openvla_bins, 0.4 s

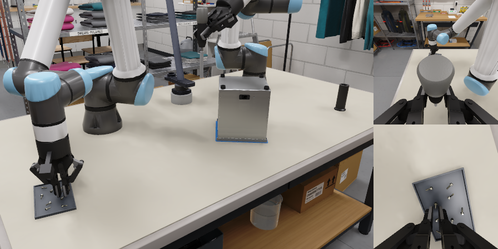R -324 163 866, 0 91 41, -99 5 -11, 10. L 51 -281 1013, -66 72 -22, -59 -31 74, 29. Camera 521, 0 -92 -39

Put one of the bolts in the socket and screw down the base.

128 129 129 128 128 128 31 128 128 128 128 128 128 56
